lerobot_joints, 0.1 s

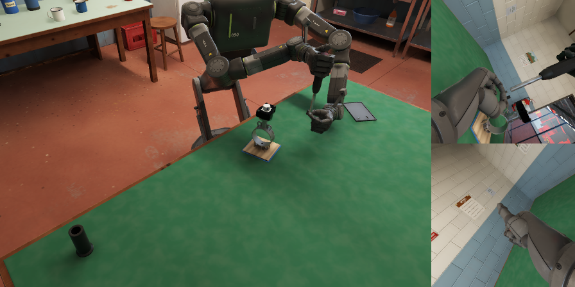R joints 71 -1 -64 83 -29 -72 157, 651 109 380, 79 61 6, 60 -79 12, 0, tips 66 95 80, 22 39 69, 5 36 65, -11 35 65, -29 46 73. L joints 80 27 -125 60 -107 -61 -59, 609 57 151, -9 -95 31, -100 10 -1, 0, tips 18 -41 106, 19 -54 108, 7 -44 68, -10 -41 61, -21 -40 55. Torso joints 247. Base. Camera 1429 -578 835, -73 24 -64, 31 95 0
{"right_j1.pos": 71.0, "right_j2.pos": -1.4, "right_j3.pos": -63.7, "right_j4.pos": 83.4, "right_j5.pos": -29.3, "right_j6.pos": -71.9, "right_j7.pos": 156.6, "right_grip.pos": 0, "right_thumb_x.pos": 66.3, "right_thumb_y.pos": 94.7, "right_thumb_z.pos": 79.8, "right_index_x.pos": 21.9, "right_index_y.pos": 39.2, "right_index_z.pos": 68.8, "right_middle_x.pos": 5.0, "right_middle_y.pos": 36.0, "right_middle_z.pos": 65.4, "right_ring_x.pos": -11.2, "right_ring_y.pos": 35.2, "right_ring_z.pos": 65.4, "right_little_x.pos": -29.0, "right_little_y.pos": 46.4, "right_little_z.pos": 72.9, "left_j1.pos": 80.1, "left_j2.pos": 26.7, "left_j3.pos": -124.6, "left_j4.pos": 60.1, "left_j5.pos": -106.7, "left_j6.pos": -60.6, "left_j7.pos": -59.3, "left_grip.pos": 0, "left_thumb_x.pos": 17.9, "left_thumb_y.pos": -40.8, "left_thumb_z.pos": 105.8, "left_index_x.pos": 18.9, "left_index_y.pos": -53.5, "left_index_z.pos": 107.6, "left_middle_x.pos": 6.7, "left_middle_y.pos": -43.9, "left_middle_z.pos": 67.8, "left_ring_x.pos": -9.7, "left_ring_y.pos": -41.4, "left_ring_z.pos": 60.6, "left_little_x.pos": -21.1, "left_little_y.pos": -40.3, "left_little_z.pos": 54.9, "t1.pos": 247.1, "forward.pos": 0.0, "left.pos": 0.0, "turn_left.pos": 0.0}

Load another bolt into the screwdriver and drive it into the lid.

{"right_j1.pos": 70.9, "right_j2.pos": -1.4, "right_j3.pos": -63.7, "right_j4.pos": 83.3, "right_j5.pos": -29.2, "right_j6.pos": -71.9, "right_j7.pos": 156.4, "right_grip.pos": 0, "right_thumb_x.pos": 64.0, "right_thumb_y.pos": 95.5, "right_thumb_z.pos": 79.9, "right_index_x.pos": 22.0, "right_index_y.pos": 40.5, "right_index_z.pos": 65.1, "right_middle_x.pos": 5.0, "right_middle_y.pos": 39.5, "right_middle_z.pos": 61.3, "right_ring_x.pos": -11.6, "right_ring_y.pos": 37.8, "right_ring_z.pos": 62.5, "right_little_x.pos": -29.1, "right_little_y.pos": 46.9, "right_little_z.pos": 72.7, "left_j1.pos": 80.1, "left_j2.pos": 26.7, "left_j3.pos": -124.6, "left_j4.pos": 60.1, "left_j5.pos": -106.7, "left_j6.pos": -60.6, "left_j7.pos": -59.3, "left_grip.pos": 0, "left_thumb_x.pos": 18.5, "left_thumb_y.pos": -42.7, "left_thumb_z.pos": 104.8, "left_index_x.pos": 19.0, "left_index_y.pos": -52.3, "left_index_z.pos": 107.1, "left_middle_x.pos": 6.7, "left_middle_y.pos": -44.0, "left_middle_z.pos": 68.0, "left_ring_x.pos": -9.7, "left_ring_y.pos": -41.4, "left_ring_z.pos": 60.6, "left_little_x.pos": -21.6, "left_little_y.pos": -40.3, "left_little_z.pos": 54.3, "t1.pos": 247.2, "forward.pos": 0.1, "left.pos": -0.1, "turn_left.pos": 0.0}
